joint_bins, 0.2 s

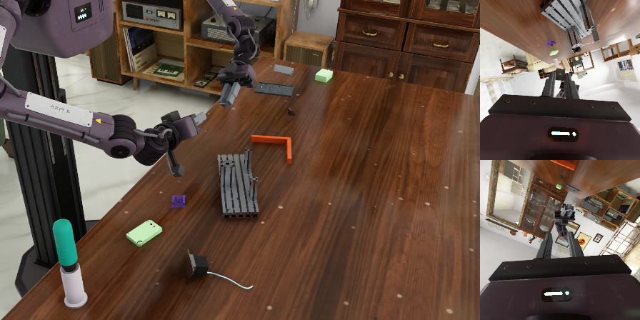R joints 54 60 -87 97 -7 46 21, 474 -65 248, 7 99 -12, -87 0 -50, 30. L joints 70 68 -101 95 -25 44 17, 462 175 191, 5 -89 -45, 93 -13 35, 17. Torso joints 798. Base. Camera 975 -1108 873, -28 79 -54, 93 36 4

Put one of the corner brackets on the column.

128 128 128 128 128 128 128 69 113 117 140 133 151 126 138 0 128 128 128 128
